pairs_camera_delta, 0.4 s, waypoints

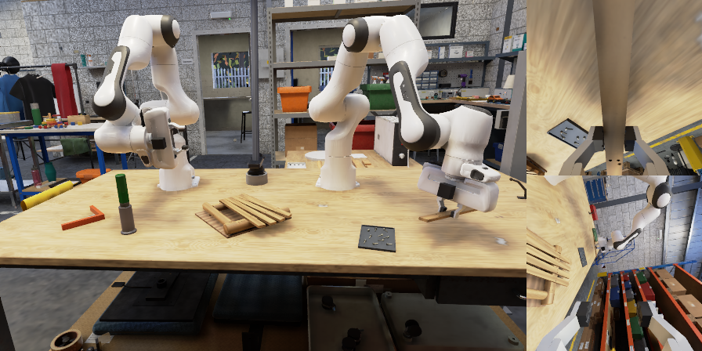R -259 -118 1065, 99 -1 -11, -5 -90 -42, 50. L 517 99 923, -10 96 28, 52 29 -80, 21. Camera 436, -4 -96 -26

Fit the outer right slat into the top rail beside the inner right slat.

R: position x=+70 y=+3 z=-25 rotation rx=-29.1 ry=+0.6 rz=+3.6 | L: position x=-83 y=-45 z=+21 rotation rx=+1.8 ry=-5.2 rz=+13.3 grip=-20
